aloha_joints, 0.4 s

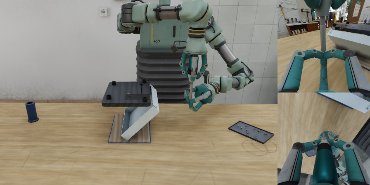R joints 102 -5 -92 62 -116 113 39, 541 85 236, 1 -1 -100, -98 17 -1, 23, tips 0 -19 146, 18 11 146, -15 9 146. L joints 21 39 -41 113 -146 18 -61, 544 78 126, 70 -71 -8, -60 -64 48, 0, tips 0 8 132, 6 -4 132, -7 -4 131. Torso joints 322. Base. Camera 1416 -90 515, -93 -4 -37, -4 100 -1
[0.365, 0.675, -0.710, 1.974, -2.548, 0.309, -1.068, 0.00, 0.000, 0.008, 0.132, 0.006, -0.004, 0.132, -0.007, -0.004, 0.131, 1.772, -0.083, -1.614, 1.074, -2.032, 1.980, 0.676, 0.16, 0.000, -0.019, 0.146, 0.018, 0.011, 0.146, -0.015, 0.009, 0.146, 0.322, 0.000, 0.000, 0.000]

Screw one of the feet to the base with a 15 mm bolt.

[0.366, 0.676, -0.710, 1.977, -2.548, 0.311, -1.068, 0.00, 0.000, 0.005, 0.131, 0.003, -0.001, 0.130, -0.004, -0.002, 0.129, 1.782, -0.096, -1.643, 1.046, -1.993, 1.972, 0.128, 0.06, 0.002, 0.004, 0.133, -0.015, -0.009, 0.120, 0.013, -0.005, 0.125, 0.322, 0.000, 0.000, 0.000]
